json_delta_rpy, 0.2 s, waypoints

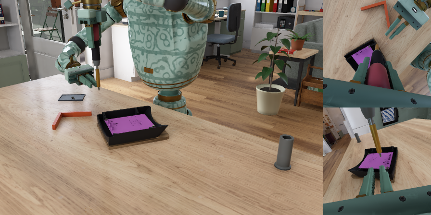R 494 20 903, 9 96 -25, 99 -10 -4, 12. L 515 85 1074, 0 -1 -100, -94 -34 0, 34. Base. Camera 1223 1035 1284, -69 -62 -37, -66 75 0

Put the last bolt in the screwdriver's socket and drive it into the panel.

{"right": {"position": {"x": -3.7, "y": -16.7, "z": -1.9}, "rotation": {"roll": -2.7, "pitch": 7.5, "yaw": -2.7}}, "left": {"position": {"x": 18.6, "y": 41.4, "z": -18.2}, "rotation": {"roll": 0.4, "pitch": 0.1, "yaw": 0.0}, "grip": 0.22}, "base": {"forward": 0.0, "left": -0.4, "turn_left": 0.0}}
